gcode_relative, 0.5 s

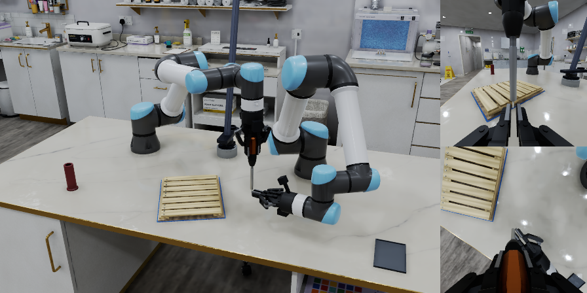R 477 264 275, 1 2 -100, -62 79 1, 30. L 483 293 99, -26 -97 -5, -97 26 0, 8. Camera 1807 642 905, -85 -32 -41, -34 94 -2

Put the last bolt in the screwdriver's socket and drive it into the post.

T1 G91 G1 X-15.7 Y-50.3 Z10.7 A0.0 B0.0 C0.0 S21.3
T2 G91 G1 X19.5 Y75.4 Z27.3 A0.0 B0.0 C0.0 S8.5
